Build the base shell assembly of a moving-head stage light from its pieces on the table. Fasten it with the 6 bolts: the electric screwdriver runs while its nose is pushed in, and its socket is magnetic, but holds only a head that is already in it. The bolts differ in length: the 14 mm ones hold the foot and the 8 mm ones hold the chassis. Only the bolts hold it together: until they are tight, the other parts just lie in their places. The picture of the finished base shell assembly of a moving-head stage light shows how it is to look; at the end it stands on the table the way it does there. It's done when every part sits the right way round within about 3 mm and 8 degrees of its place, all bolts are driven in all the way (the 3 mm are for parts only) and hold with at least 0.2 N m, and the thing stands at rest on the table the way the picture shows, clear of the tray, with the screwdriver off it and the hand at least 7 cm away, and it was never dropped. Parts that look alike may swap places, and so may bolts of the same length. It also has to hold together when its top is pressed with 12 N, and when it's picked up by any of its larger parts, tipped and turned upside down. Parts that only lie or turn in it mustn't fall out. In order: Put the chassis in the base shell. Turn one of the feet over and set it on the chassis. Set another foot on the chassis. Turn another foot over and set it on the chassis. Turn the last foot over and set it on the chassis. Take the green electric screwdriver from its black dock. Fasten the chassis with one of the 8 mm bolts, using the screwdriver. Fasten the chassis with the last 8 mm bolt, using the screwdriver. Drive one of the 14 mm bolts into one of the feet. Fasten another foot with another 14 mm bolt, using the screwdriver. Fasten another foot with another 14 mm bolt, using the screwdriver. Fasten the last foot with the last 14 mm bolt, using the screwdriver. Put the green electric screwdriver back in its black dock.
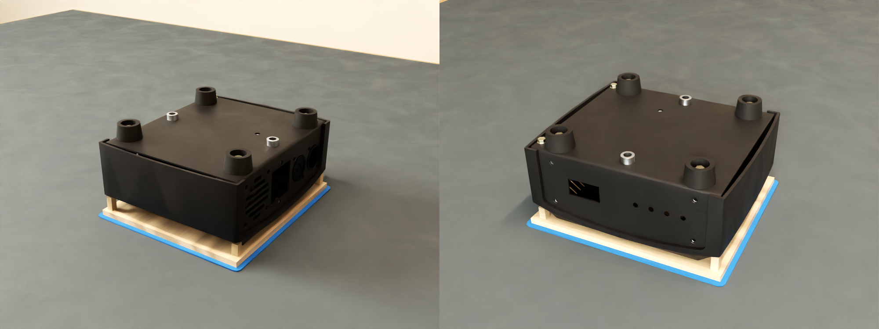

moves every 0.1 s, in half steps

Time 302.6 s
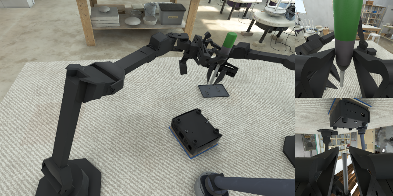C546 R572616380453534419586496449022 L576578380598521494494502400032

R513494527
hold
hold
hold
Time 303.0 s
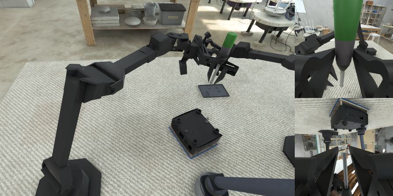C546 R574617383452534419585496448022 L576578380598521494494502400032

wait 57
L498468495
hold
hold
hold
hold
hold
hold
hold
hold
hold
hold
hold
hold
hold
hold
hold
hold
hold
hold
hold
hold
hold
hold
hold
hold
hold
hold
hold
hold
hold
hold
hold
hold
hold
hold
hold
hold
hold
hold
hold
hold
hold
hold
hold
hold
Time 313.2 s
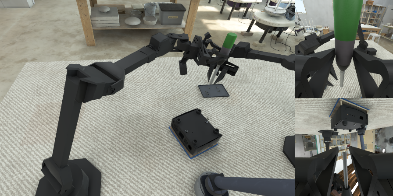C546 R574617383453534419585496448022 L576578380598521494494502400032

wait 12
R502486507 L490454494505500493500
R506484513 L478436491507500492500
R512480524 L462428492508500490500
R522476538503500503500 L444422495
R529472537512496509500 L426416497
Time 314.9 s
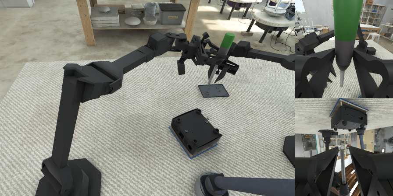C546 R575616385453534419586496449022 L574578380597521494493502400032

R534468524521490517500 L412418500
R529478498534480528500 L410424499505500491500
R519490469547470540500 L415426497
R514496448554462544500 L430432492
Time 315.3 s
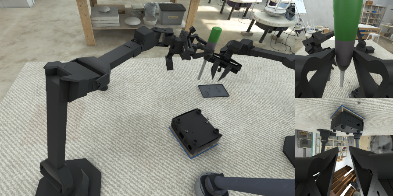C546 R580617388456539420589513457022 L561574382598521494494502400032

R511504438557458548500 L449436489
R512510436554454544500 L467440485
R515512444552454544500
R517512451549454540500 L487444484
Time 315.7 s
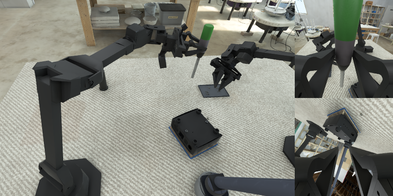C546 R582622378464552422589544489022 L555573383598521494493502400032

R517510457548452542500
R513510460546448542500
R511510466546444542500
R508510469546442542500
